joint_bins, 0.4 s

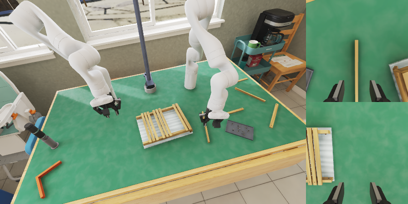R joints -44 26 -76 106 -153 -70 -37, 401 -261 251, 0 0 -100, 7 -100 0, 41. L joints 28 35 27 102 -21 48 26, 511 254 106, 0 0 -100, -28 -96 0, 40. Camera 908 -95 795, -69 8 -72, 21 97 -10

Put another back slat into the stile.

128 128 128 128 128 128 128 121 125 130 124 140 124 113 133 80
